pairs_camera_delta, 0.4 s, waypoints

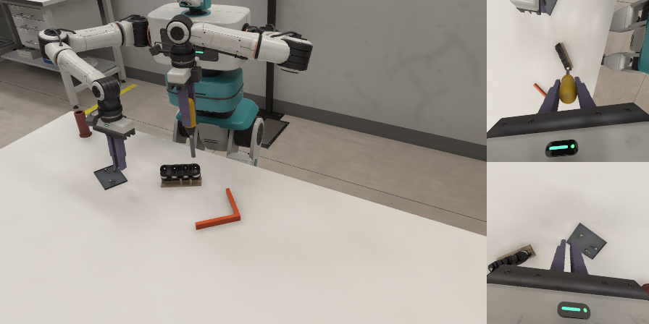R -396 9 1228, -3 84 54, -88 -27 39, 12. L -159 -129 1125, 1 81 59, 23 -57 78, 36. Base. Camera 799, -2 -81 -59

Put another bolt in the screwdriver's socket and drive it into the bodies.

R: position x=-19 y=+2 z=+8 rotation rx=+5.6 ry=+25.2 rz=+12.6 | L: position x=+0 y=-1 z=+0 rotation rx=+0.0 ry=-0.1 rz=+0.1 grip=-36 | base forward=+0 left=+0 turn_left=+0.0
